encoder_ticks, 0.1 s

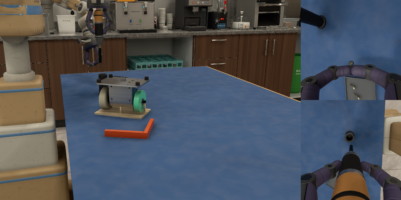R joints 119 -7 -108 89 -68 28 15, 350 -19 1041, 0 0 -100, -99 13 0, 30, tips 0 -23 146, 0 23 146. L joints 72 44 -96 111 -52 -11 98, 342 156 859, 7 -43 -90, -62 68 -38, 0, tips 0 8 129, 0 -6 130. Torso joints 548. Base. Camera 157 -1473 1139, 27 92 -27, 96 -28 0
3405,1964,823,3066,1270,2368,2221,30,0,-23,146,0,23,146,2863,2553,960,3314,1462,1920,3164,0,0,8,129,0,-6,130,548,0,0,2048

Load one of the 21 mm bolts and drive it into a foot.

3407,1964,823,3065,1269,2370,2221,15,0,1,136,0,-11,130,2752,2592,1004,3295,1619,1967,3175,0,0,3,126,0,3,124,548,0,0,2048
